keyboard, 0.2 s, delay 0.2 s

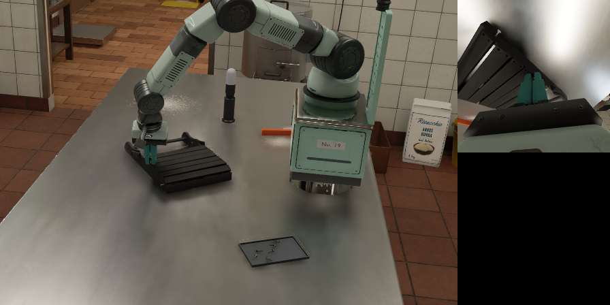R -177 812 1673, 0 95 30, -100 0 0, 6. Camera 874, 3 42 91, 100 -6 0

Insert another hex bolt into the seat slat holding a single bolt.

> x1
